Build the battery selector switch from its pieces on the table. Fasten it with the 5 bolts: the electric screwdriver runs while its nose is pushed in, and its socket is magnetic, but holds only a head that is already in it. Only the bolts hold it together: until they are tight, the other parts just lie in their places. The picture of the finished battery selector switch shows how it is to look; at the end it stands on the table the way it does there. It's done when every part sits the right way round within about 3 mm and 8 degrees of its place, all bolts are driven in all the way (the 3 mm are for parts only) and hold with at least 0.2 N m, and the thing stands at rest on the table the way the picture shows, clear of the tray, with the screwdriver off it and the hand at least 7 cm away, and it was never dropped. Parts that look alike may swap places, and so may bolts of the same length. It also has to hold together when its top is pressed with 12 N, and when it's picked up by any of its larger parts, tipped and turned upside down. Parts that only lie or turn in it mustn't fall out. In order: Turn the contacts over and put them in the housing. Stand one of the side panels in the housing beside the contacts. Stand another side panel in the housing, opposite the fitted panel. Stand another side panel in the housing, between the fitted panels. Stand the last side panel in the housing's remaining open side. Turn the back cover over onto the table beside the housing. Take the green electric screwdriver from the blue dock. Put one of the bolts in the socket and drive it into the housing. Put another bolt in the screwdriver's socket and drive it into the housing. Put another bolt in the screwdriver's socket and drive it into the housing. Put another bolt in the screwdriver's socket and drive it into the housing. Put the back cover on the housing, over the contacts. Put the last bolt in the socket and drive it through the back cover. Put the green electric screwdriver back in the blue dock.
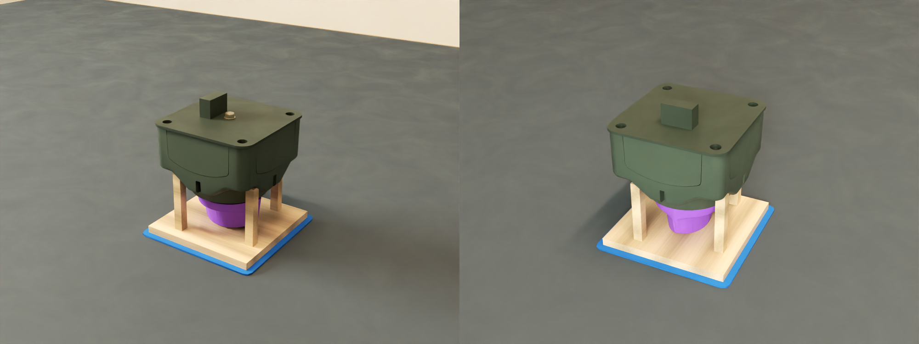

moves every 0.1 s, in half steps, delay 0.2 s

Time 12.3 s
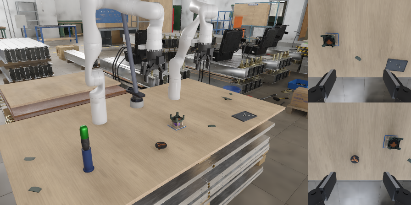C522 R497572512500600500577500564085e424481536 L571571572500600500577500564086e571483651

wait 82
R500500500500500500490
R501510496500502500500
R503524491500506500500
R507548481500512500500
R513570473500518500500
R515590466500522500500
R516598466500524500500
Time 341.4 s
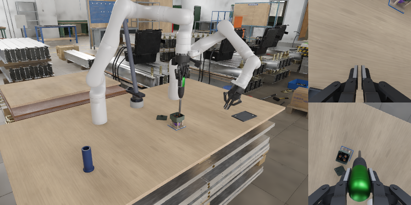C522 R534578520502600499450500414032e461489552 L617632570457589486423472558006e618517637

L598516532528482470500
L602516533528482468500
L602514531528482468500
L601516529526482469500
L602516531523482468500
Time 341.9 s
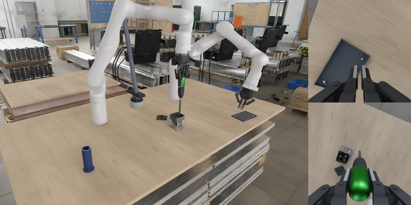C522 R534578520502600499450500414032e461489552 L643636579482598506409481537006e613517626

L591520528520484469500
L574524521517488474500
L546528513510494484500
L518528503504498492500
L504520499
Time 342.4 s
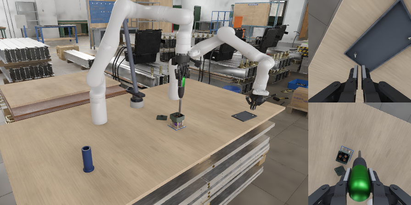C522 R534578520502600499450500414032e461489552 L666641587503597523402498521006e612524615

hold
hold
hold
hold
hold
hold
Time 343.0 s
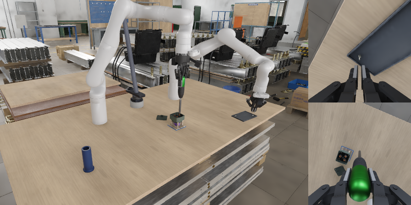C522 R534578520502600499450500414032e461489552 L667644587505597523402500521006e613526613

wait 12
L500500500504500499500
L499504498510500497500
L499510496518500497500
L499514496528498495500
L499516496529498493500
L499516496519500494500
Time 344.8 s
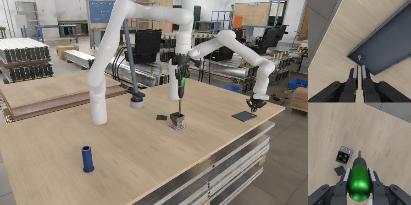C522 R534578520502600499450500414032e461489552 L667645586507595530402500521006e612529608

L502514499511500496500
L499514498
L496514495498500501500
L501506496488500502500
L500504492478500505500
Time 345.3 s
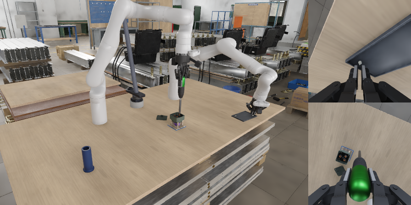C522 R534578520502600499450500414032e461489552 L667648586509589544402500520006e610540598

L498504486469500508500
L495504485463500509500
L495506489461500510500
L496508493465500509500
L498510494471500507500
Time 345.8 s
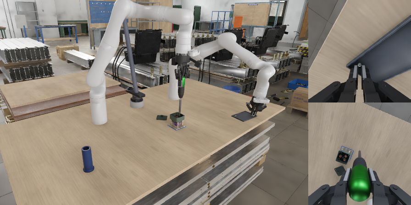C522 R534578520502600499450500414032e461489552 L667649584505597525402500520006e614531609

L498510494478500505500
L496510493489500504500
L494510494
L493510492
R499498498 L495510491500502500494
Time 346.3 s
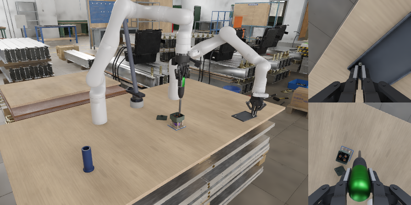C522 R534578520502600499450500414032e461489552 L667649583501600502402501520006e618524624

hold
hold
hold
L497512499501500502500
hold
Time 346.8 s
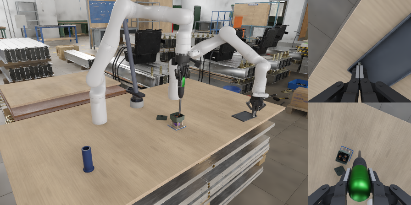C522 R534578520502600499450500414032e461489552 L666649582502600501402501520000e618524624

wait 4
L497510499
L497504499
L497498499
hold
L501498502500500500514
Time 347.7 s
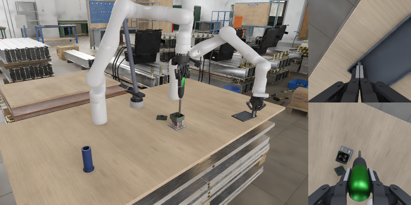C522 R534578520502600499450500414032e461489552 L666649582501600501402501520000e618524624

L503498501500500500504
hold
hold
L499500503
hold
